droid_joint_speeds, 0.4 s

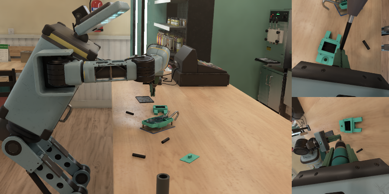R joints 123 3 -84 78 -78 57 -108, 514 181 217, 0 65 -76, 1 -76 -65, 37. L joints 77 58 -40 96 102 -85 118, 512 295 97, 0 -59 -80, -100 0 0, 2. Torso joints 357. Base. Camera 294 -1575 578, 9 96 -26, 100 -9 2

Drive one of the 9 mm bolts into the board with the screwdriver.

[0.02, 0.04, 0.02, 0.03, 0.02, 0.02, 0.00, 1.00, 0.00, 0.00, 0.00, 0.00, 0.00, 0.00, 0.00, 1.00, 0.000, 0.000, 0.000, 0.000]
